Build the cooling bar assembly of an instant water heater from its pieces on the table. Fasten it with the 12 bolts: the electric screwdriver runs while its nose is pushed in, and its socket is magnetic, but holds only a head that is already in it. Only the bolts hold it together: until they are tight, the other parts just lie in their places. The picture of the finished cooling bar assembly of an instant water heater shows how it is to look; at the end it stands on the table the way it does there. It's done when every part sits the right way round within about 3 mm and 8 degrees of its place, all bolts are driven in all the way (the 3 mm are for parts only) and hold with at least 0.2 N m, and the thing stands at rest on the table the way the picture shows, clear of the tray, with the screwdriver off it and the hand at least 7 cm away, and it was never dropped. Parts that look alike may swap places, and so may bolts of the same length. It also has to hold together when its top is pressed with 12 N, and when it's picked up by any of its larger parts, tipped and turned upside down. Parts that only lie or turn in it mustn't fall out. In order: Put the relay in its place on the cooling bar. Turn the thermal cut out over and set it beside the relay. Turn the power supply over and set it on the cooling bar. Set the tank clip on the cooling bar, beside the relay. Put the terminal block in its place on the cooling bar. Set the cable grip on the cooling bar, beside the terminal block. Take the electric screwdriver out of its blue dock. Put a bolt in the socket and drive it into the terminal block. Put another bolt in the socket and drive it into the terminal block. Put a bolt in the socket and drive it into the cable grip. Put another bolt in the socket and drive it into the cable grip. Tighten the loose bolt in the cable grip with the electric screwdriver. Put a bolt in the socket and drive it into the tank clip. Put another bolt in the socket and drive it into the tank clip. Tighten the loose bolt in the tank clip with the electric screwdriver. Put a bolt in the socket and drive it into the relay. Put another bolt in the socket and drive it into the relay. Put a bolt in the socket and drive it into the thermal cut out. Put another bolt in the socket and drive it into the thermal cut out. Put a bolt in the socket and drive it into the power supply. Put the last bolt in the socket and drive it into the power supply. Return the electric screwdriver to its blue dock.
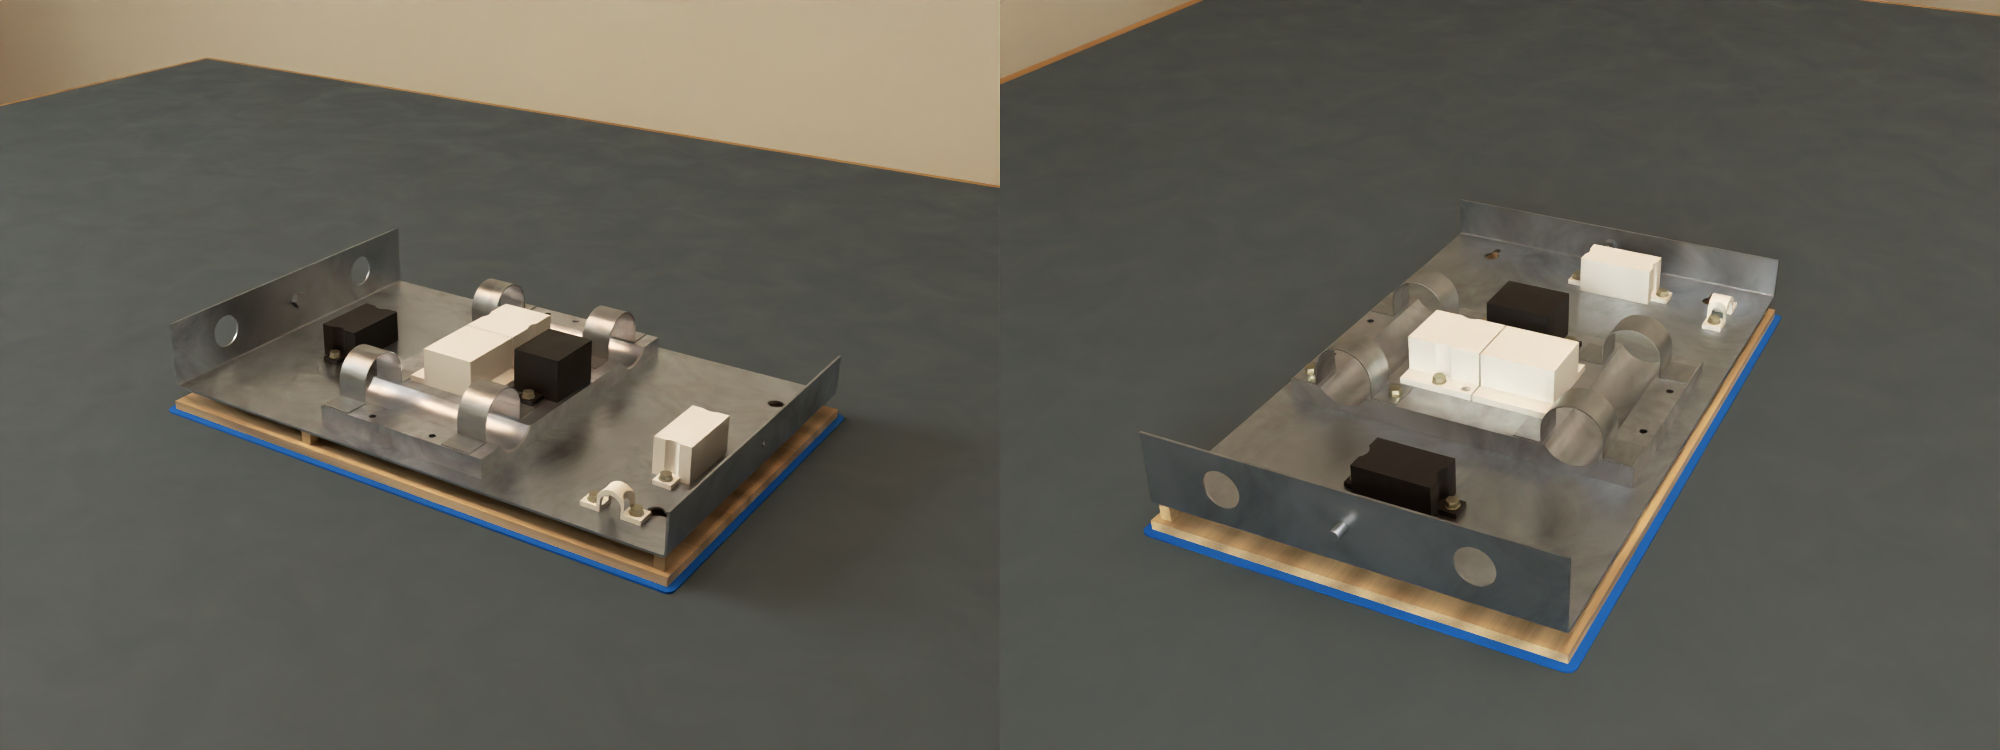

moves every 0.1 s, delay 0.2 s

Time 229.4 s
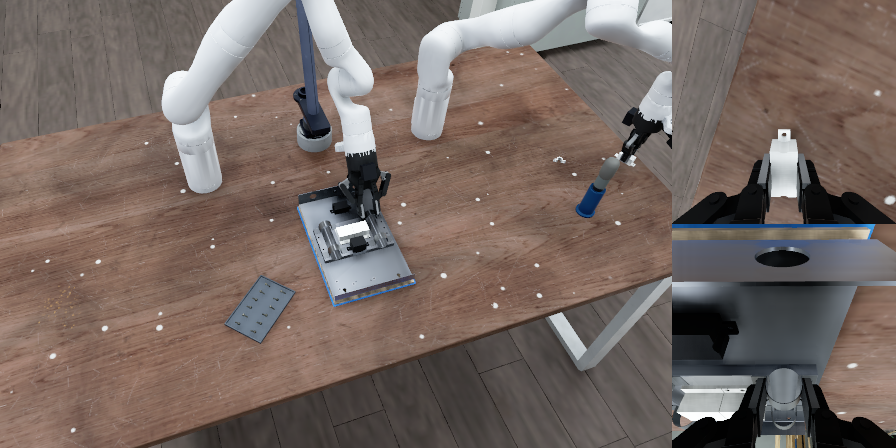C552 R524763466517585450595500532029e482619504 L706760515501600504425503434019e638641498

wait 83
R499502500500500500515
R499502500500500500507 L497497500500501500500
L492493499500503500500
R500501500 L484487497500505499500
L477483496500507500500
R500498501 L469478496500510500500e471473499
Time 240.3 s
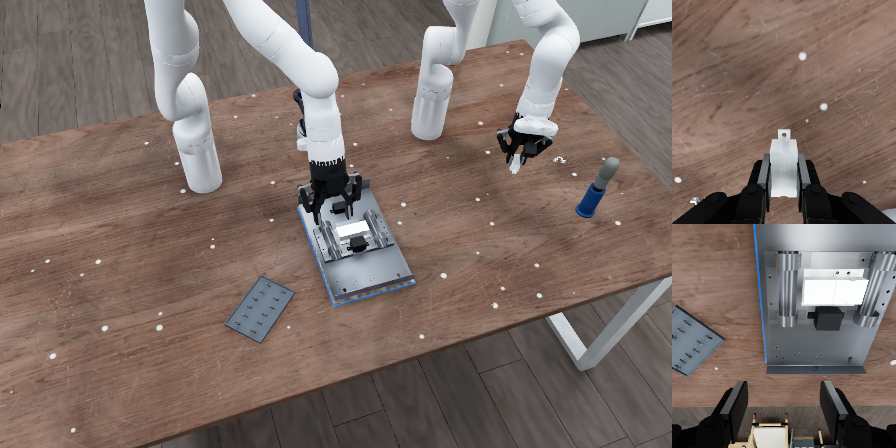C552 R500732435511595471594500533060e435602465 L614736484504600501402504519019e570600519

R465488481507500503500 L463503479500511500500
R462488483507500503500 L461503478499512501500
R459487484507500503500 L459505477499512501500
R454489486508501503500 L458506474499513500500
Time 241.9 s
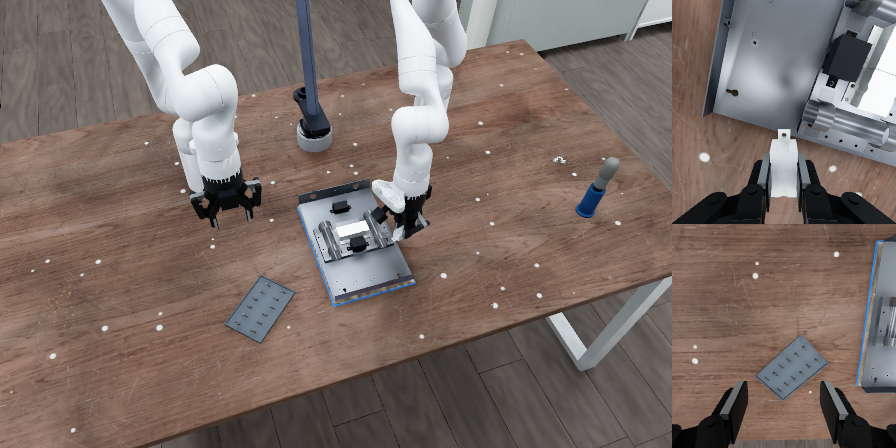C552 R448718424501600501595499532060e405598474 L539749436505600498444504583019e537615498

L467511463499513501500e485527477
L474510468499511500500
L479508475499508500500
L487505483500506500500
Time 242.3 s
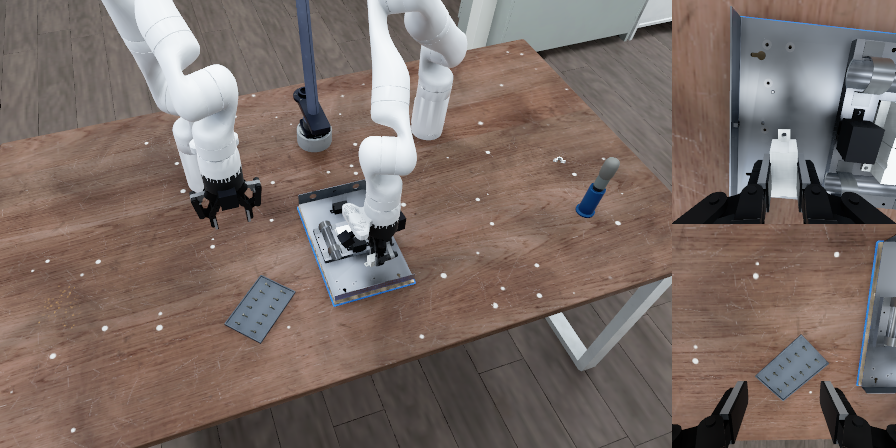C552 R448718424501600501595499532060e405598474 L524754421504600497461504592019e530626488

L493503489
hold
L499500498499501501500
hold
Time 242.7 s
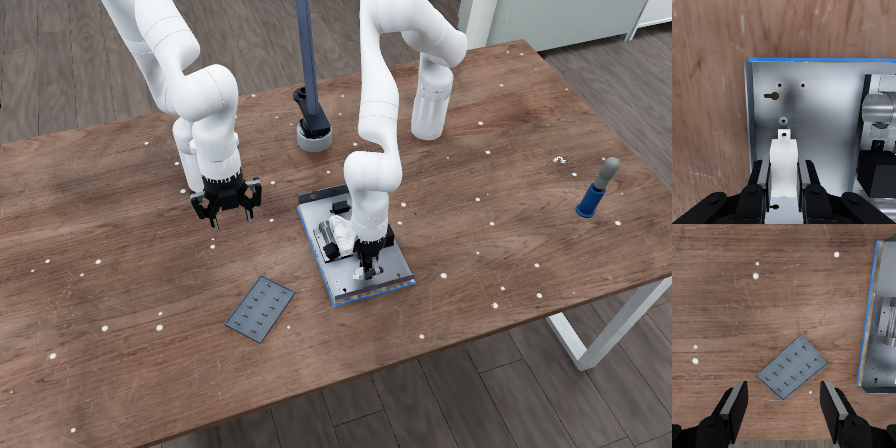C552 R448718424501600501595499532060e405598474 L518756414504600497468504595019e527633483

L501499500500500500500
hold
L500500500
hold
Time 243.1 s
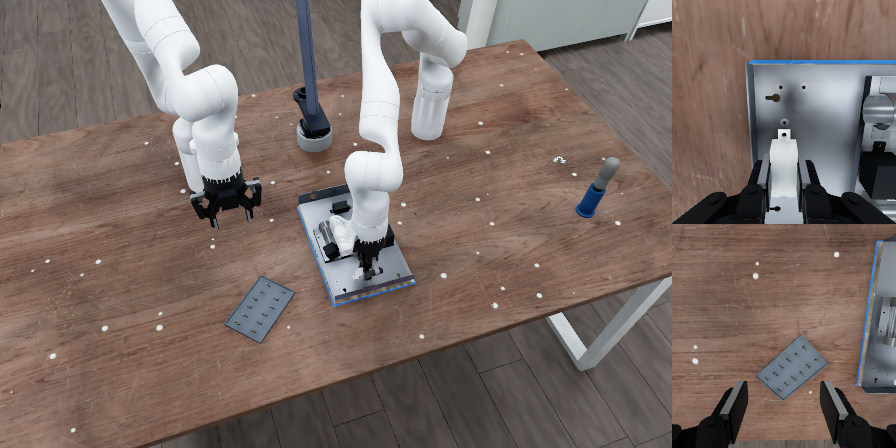C552 R448718424501600501595499532060e405598474 L518756414504600496469505595019e528633483

hold
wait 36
L500502500
L499504499
L499508500
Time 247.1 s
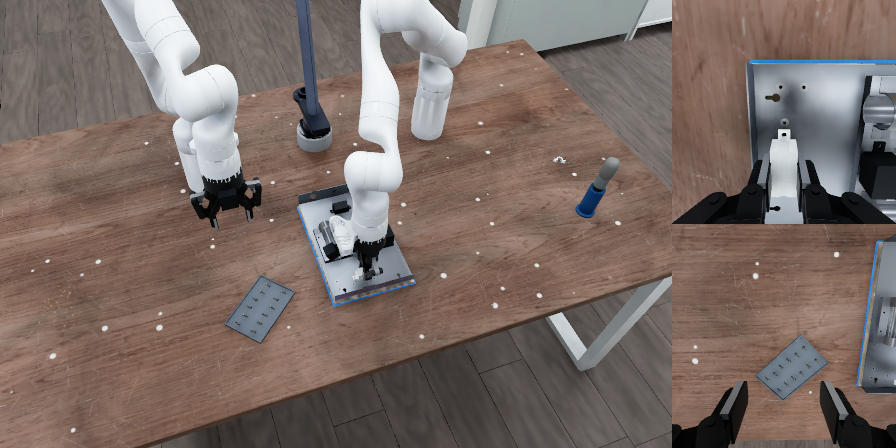C552 R448718424501600501595499532060e405598474 L518756414504600497469505595019e528633483

L499510500
L500510501
L500507500
L500504499
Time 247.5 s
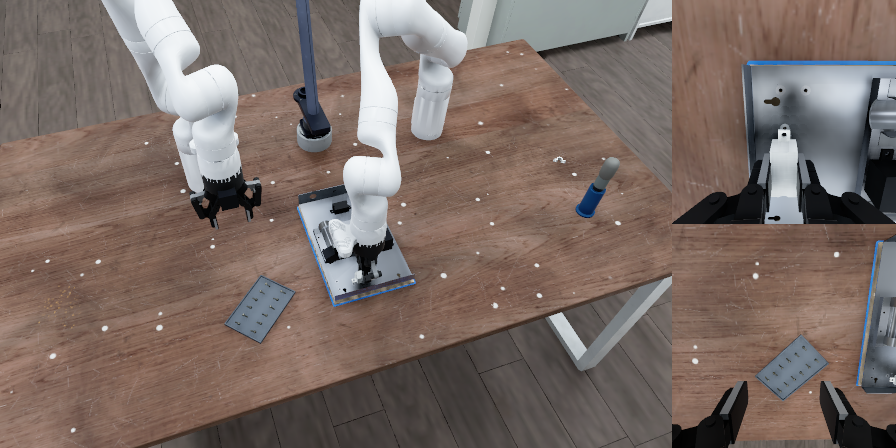C552 R448718424501600501595499532060e405598474 L518759414504600497469504595019e527635481

hold
L500503500
L500503500
L500503501
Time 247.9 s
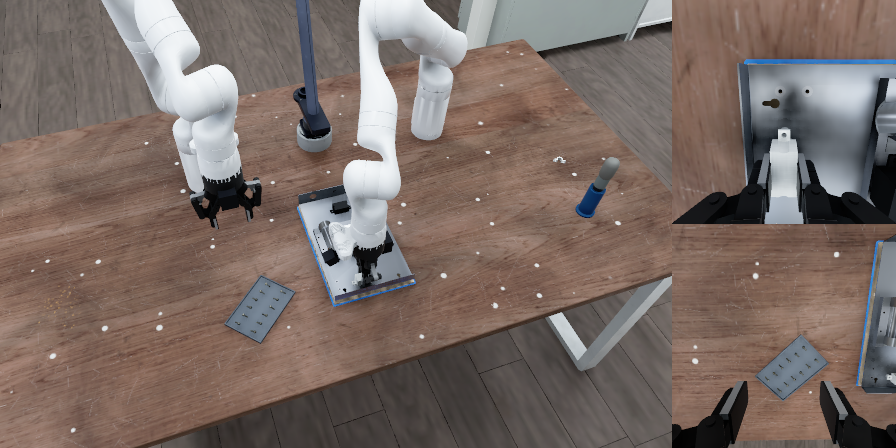C552 R448718424501600501595499532060e405598474 L518761414504600497469504595019e527636481

L500502501
hold
L500501500
hold
hold
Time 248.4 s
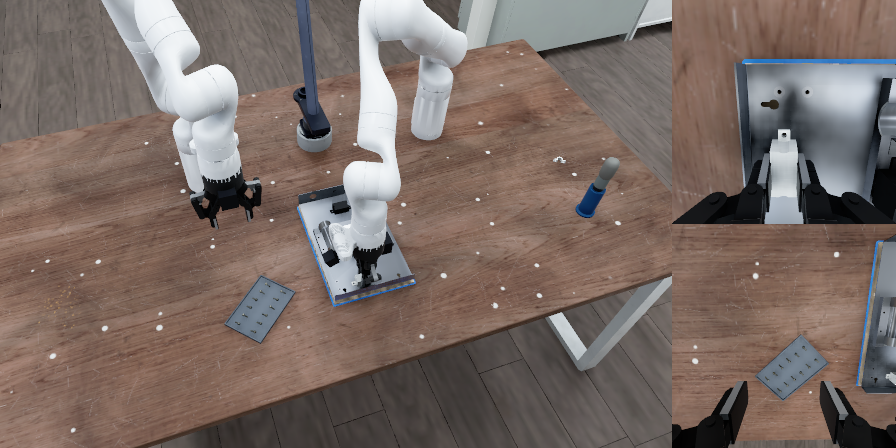C552 R448718424501600501595499532060e405598474 L518762414504600497469504595019e527636480

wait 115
L500501500500500500514
L500501500500500500508
hold
hold
hold
hold
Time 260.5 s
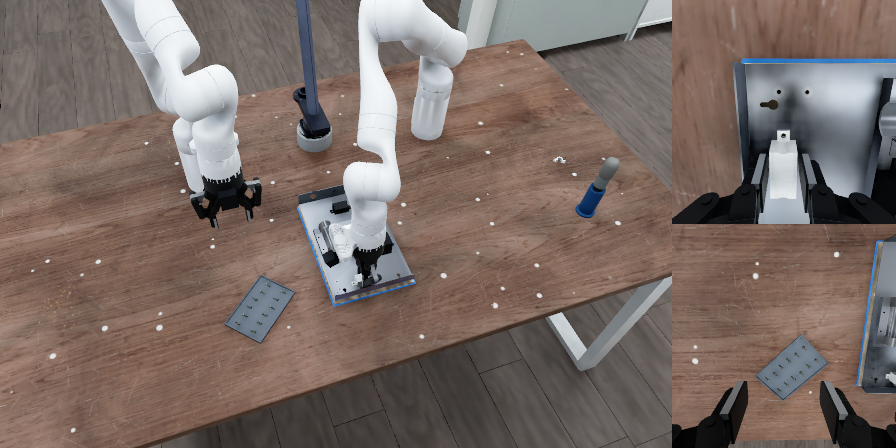C552 R448718424501600501595499532060e405598474 L518762414504600497469504595027e527636480

hold
L500498500
L500497500
L500493500
L500489500
L501484500
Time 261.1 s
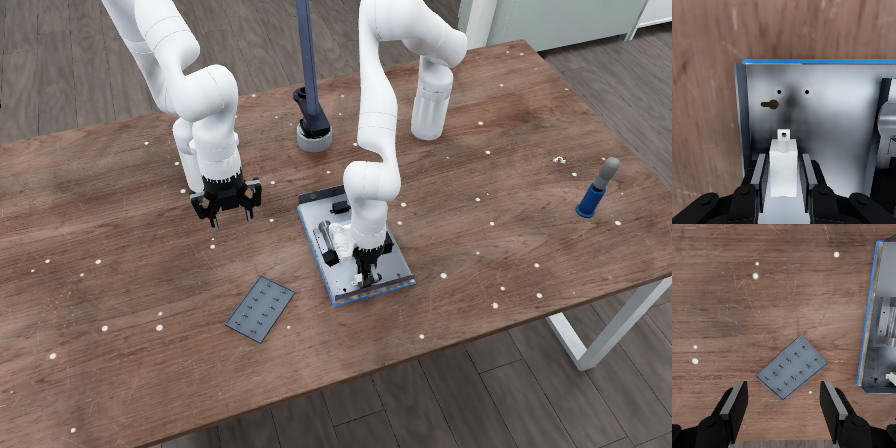C552 R448718424501600501595499532060e405598474 L518762414504600497469504595027e527636480

L503483502
L509483507500498500500
L516484513500496500519
L527486520500494500500
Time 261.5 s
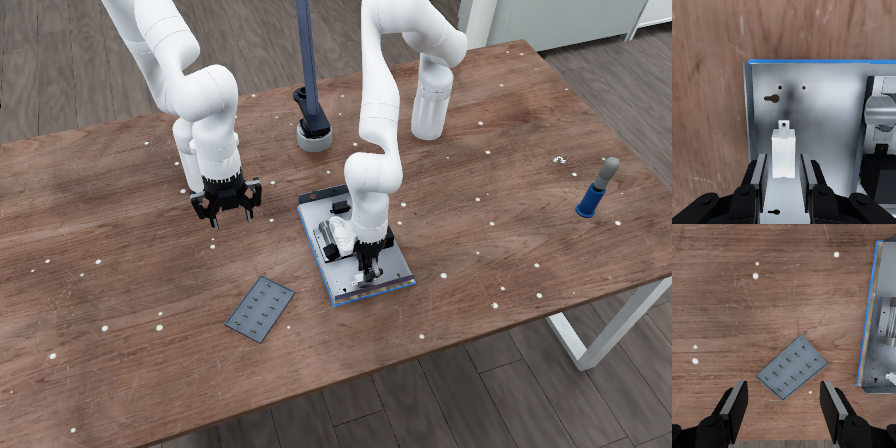C552 R448718424501600501595499532060e405598474 L518756415504600496469505595027e528633483

L535489525500493500500e515477517
L542490528500491500500
L544492532501490500500
L547492534500490500500
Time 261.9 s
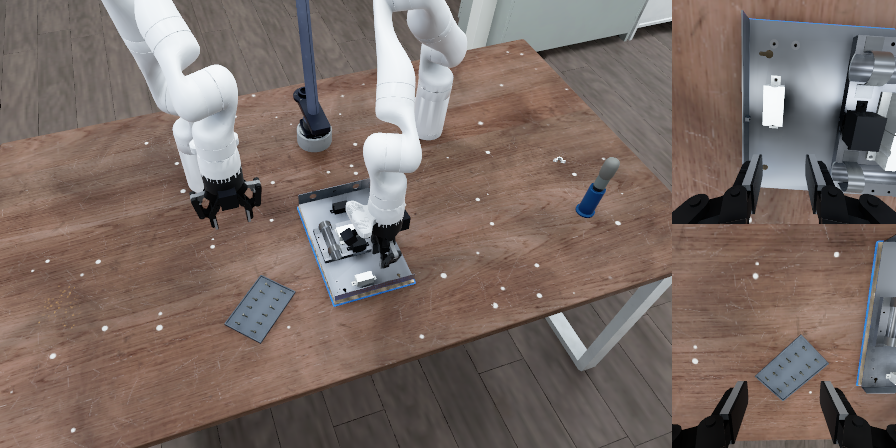C552 R448718424501600501595499532060e405598474 L531749424504600496460505592045e536621491

L547493535500490500500e521479520
L546495535500490500500
L547497534501490500500
L548499533501490500500
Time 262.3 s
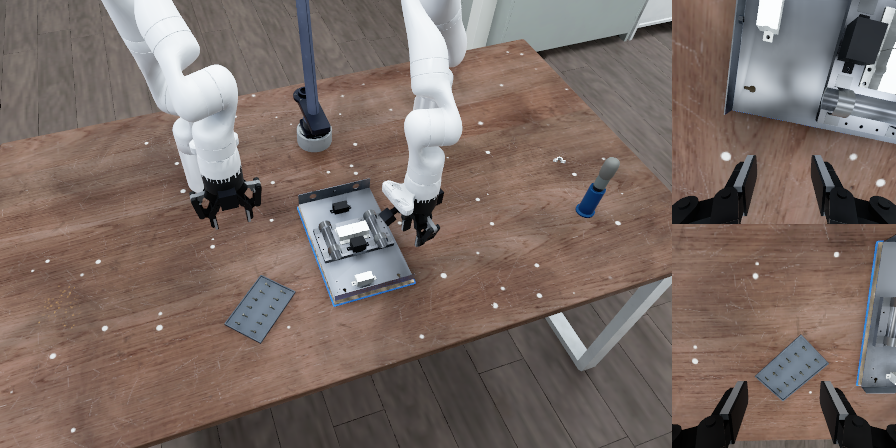C552 R448718424501600501595499532060e405598474 L549747436504600497448505586046e543614497

L546501533500490500500
L547500534500490500500e520490512
L549498534501490500500
L549498535501490500500
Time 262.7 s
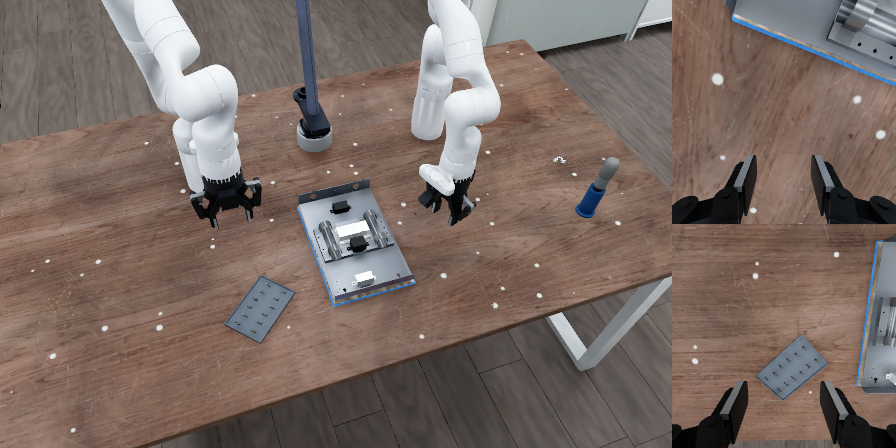C552 R448718424501600501595499532060e405598474 L569746450504600498436504577046e554608503

L548500536500490500500
L548503535500490500500
L549504534500490499500
L547505535501490499500e523500501
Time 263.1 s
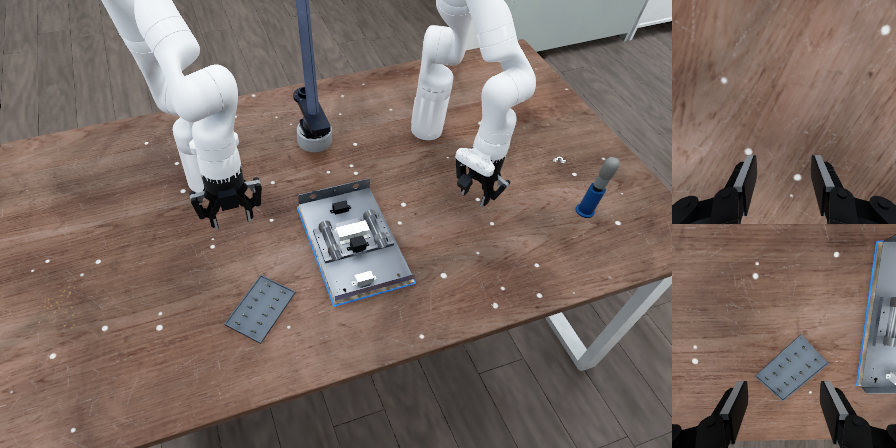C552 R448718424501600501595499532060e405598474 L590746465504600499426504567046e564604508

L546503535501490500500
L545504535500490500500
L547504536500489500500
L547504535501489500500e529504498
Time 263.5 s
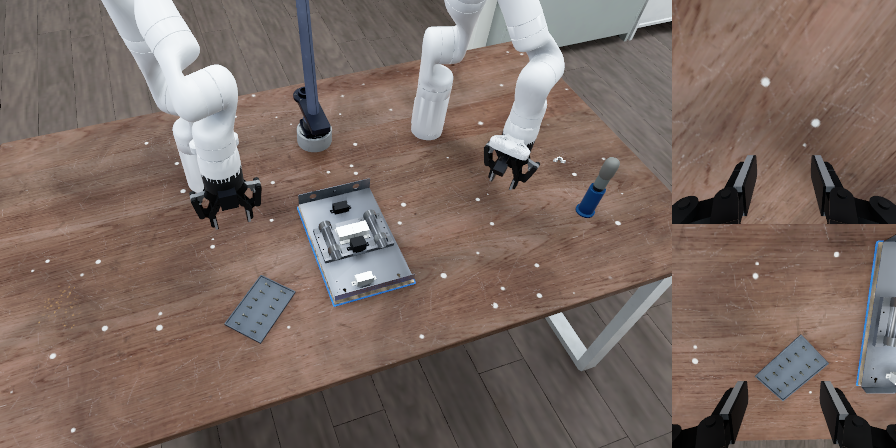C552 R448718424501600501595499532060e405598474 L610748479504600500417503555046e575604509

L547505533501490500500
L546506533500490500500
L546507534500490499500
L546508534501490499500e536511498
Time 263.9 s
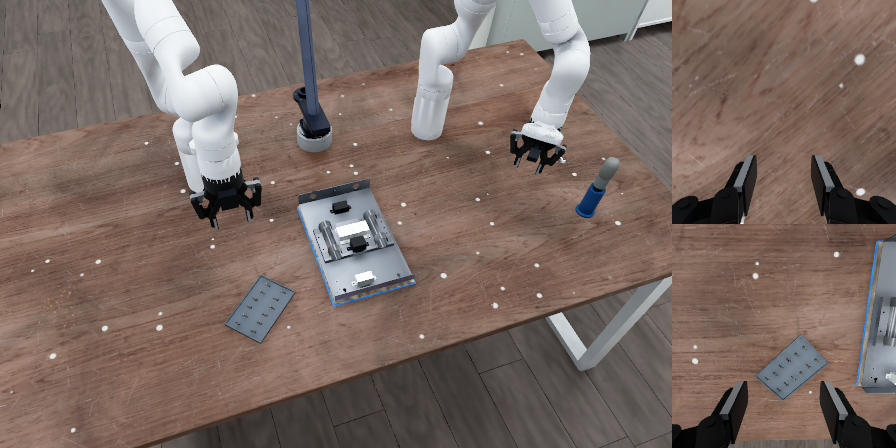C552 R448718424501600501595499532060e405598474 L631750494503600500409503542046e588605510

L545510532500491500500
L540509529500492500500
L532508524500493500500
L522506516500495500500
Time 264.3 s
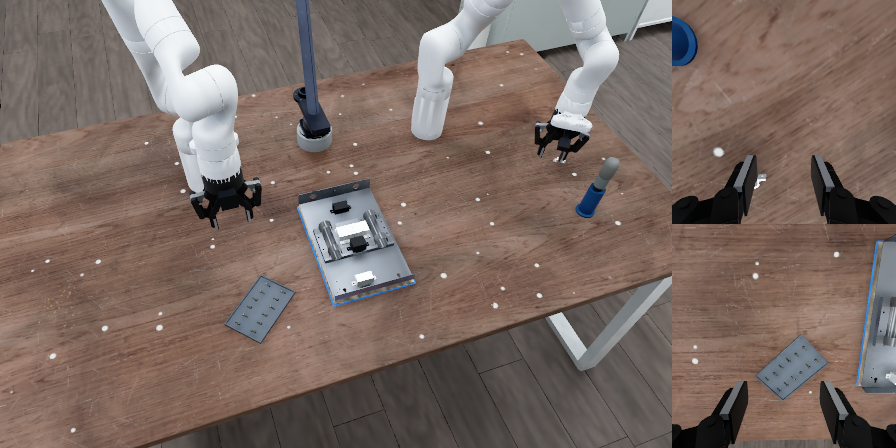C552 R448718424501600501595499532060e405598474 L651753508503600501404503529046e604610510

L515505511500496499500e512507498
L508503505
hold
hold
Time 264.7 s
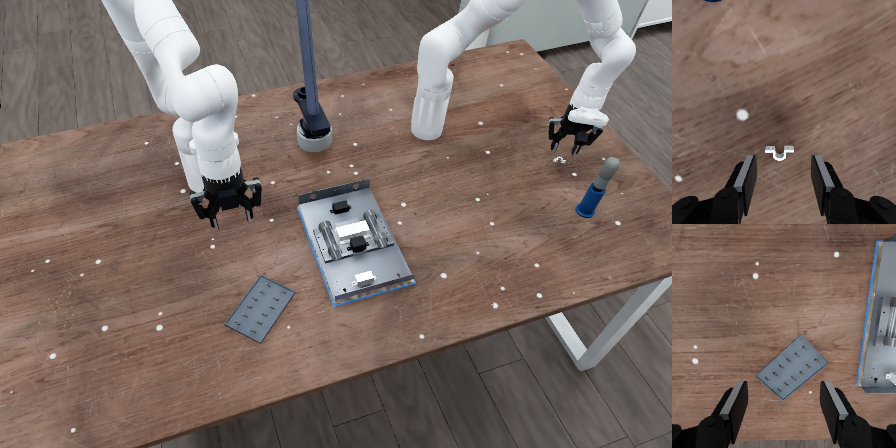C552 R448718424501600501595499532060e405598474 L661756516503600501402503521046e614613511

hold
hold
hold
hold
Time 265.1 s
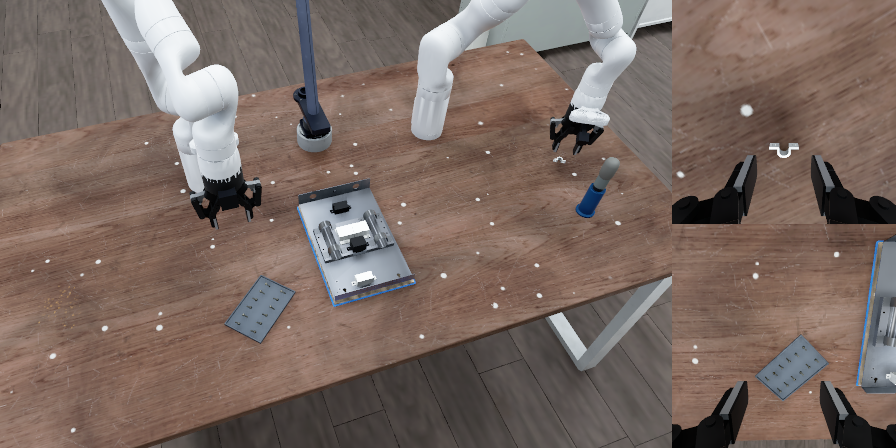C552 R448718424501600501595499532060e405598474 L662756516504600501402503520046e614614510

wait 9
L500502500
L500505500
L499511500
L499516499
L499519499
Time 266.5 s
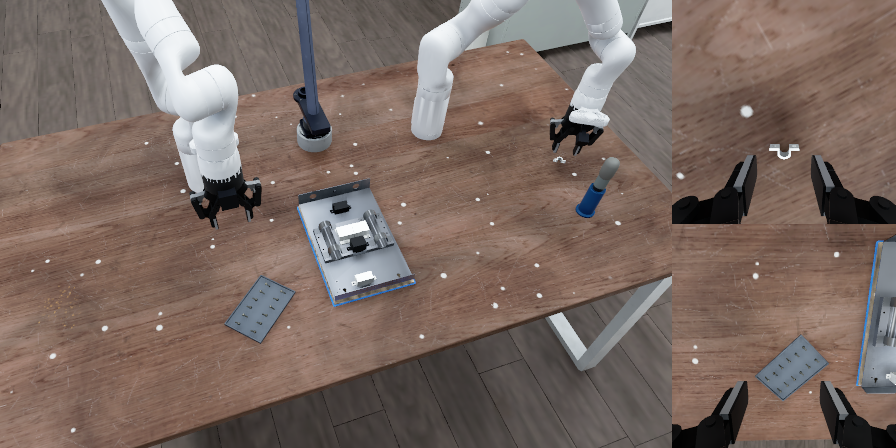C552 R448718424501600501595499532060e405598474 L662757516504600501402503520046e615614510

L500517499500500500500
L500513500
L500508500
L500504500
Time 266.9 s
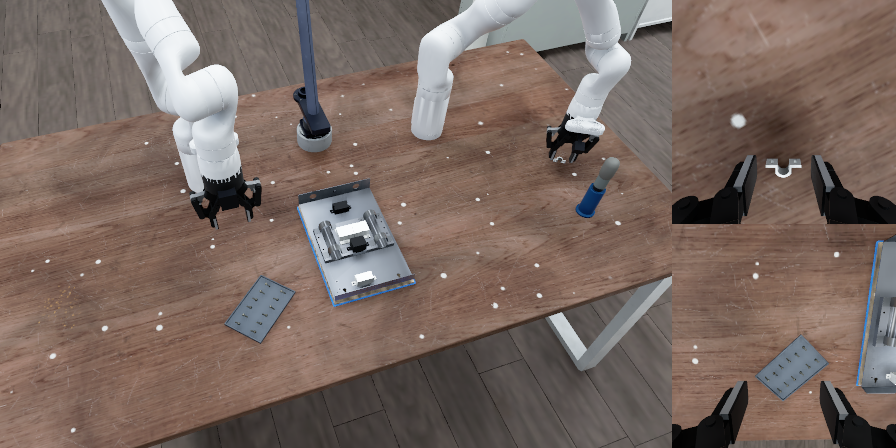C552 R448718424501600501595499532060e405598474 L662764516503600502402503520046e620618509

hold
hold
L500500500500500500460
L500500500500500500460
L500500500500500500460
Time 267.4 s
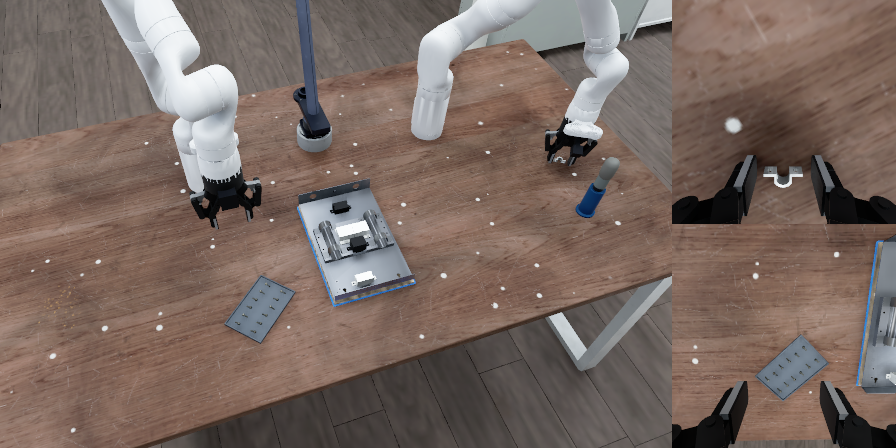C552 R448718424501600501595499532060e405598474 L662767516503600502402503520046e622619509

hold
L500500500500500500469
hold
hold
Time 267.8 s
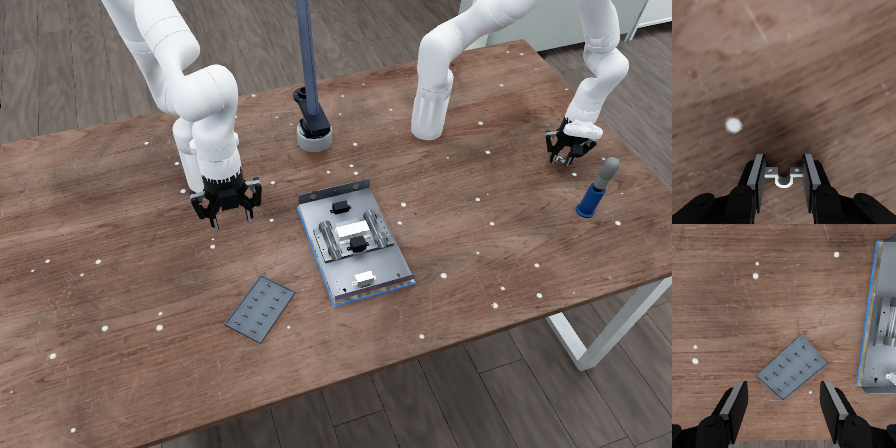C552 R448718424501600501595499532060e405598474 L662767516504600502402503520031e622619509

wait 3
L500499500
L500496500
L500493499
L500489500
L500487500
L500488500
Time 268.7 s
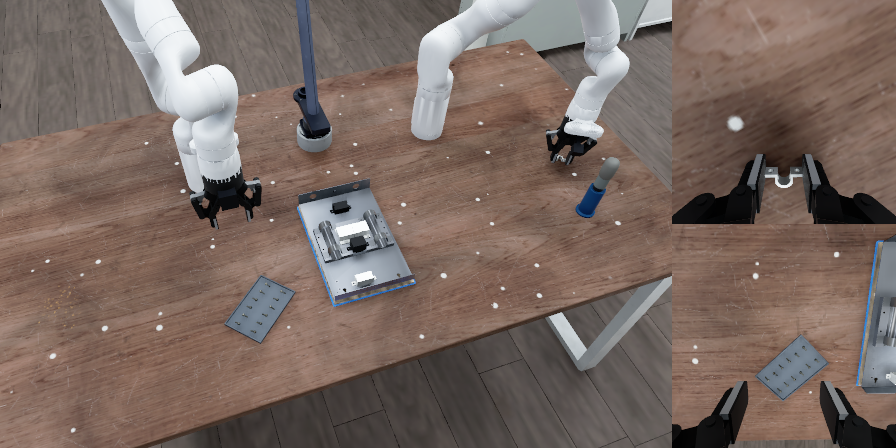C552 R448718424501600501595499532060e405598474 L662765516504600501402503520031e620618509

L500492500
hold
hold
hold
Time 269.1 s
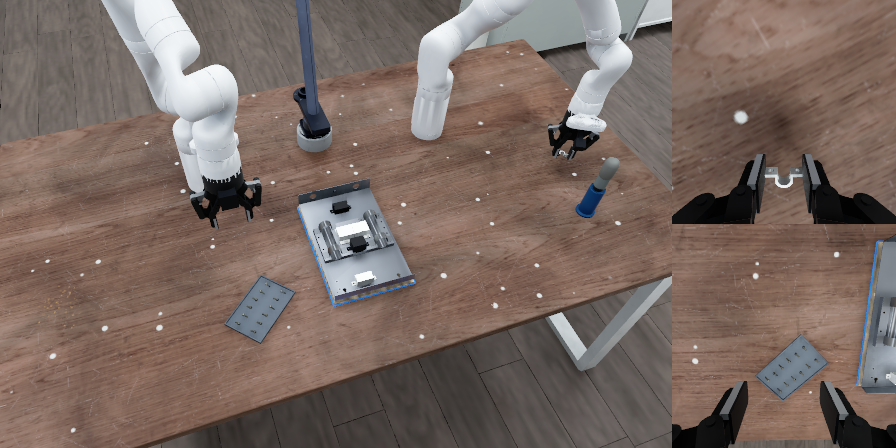C552 R448718424501600501595499532060e405598474 L662760516504600502402503520031e617616510

hold
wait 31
R502500501 L498499499500499501500
R506499502 L494497497500498502500
R513497504501501498500 L489495494500496503500
